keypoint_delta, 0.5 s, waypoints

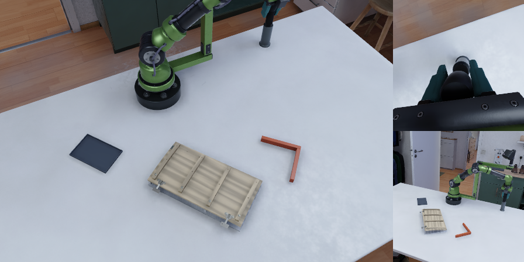R 284 814 1167, -12 95 28, 94 2 33, 39. Camera 967, 0 81 59, 100 0 0

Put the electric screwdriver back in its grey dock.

R500502500482499494518501506
